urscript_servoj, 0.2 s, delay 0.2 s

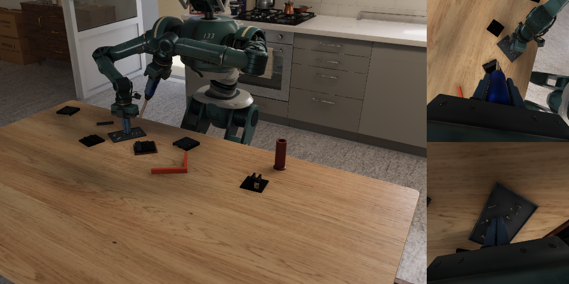R joints 60 53 -83 117 -113 83 -130, 372 -207 780, 0 0 -100, -23 97 0, 2. L joints 97 32 -82 102 -73 74 -10, 436 9 1033, 0 -47 -88, -99 -15 8, 35. Torso joints 355. Base. Camera 1541 1026 1551, -74 -50 -45, -55 83 0
servoj([1.0551, 0.9332, -1.4482, 2.0430, -1.9743, 1.4491, -2.2608]) # right
rq_move(251) # right
servoj([1.6867, 0.5668, -1.4373, 1.7842, -1.2682, 1.2835, -0.1777]) # left
rq_move(174) # left
set_torso([0.355])
set_base([0.000, 0.000, 0.0000])

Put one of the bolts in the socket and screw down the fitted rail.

servoj([1.0385, 0.9707, -1.3445, 2.0058, -1.8110, 1.3806, -2.0918]) # right
rq_move(254) # right
servoj([1.6269, 0.4469, -1.4951, 1.7529, -1.3706, 1.1925, -0.1128]) # left
rq_move(255) # left
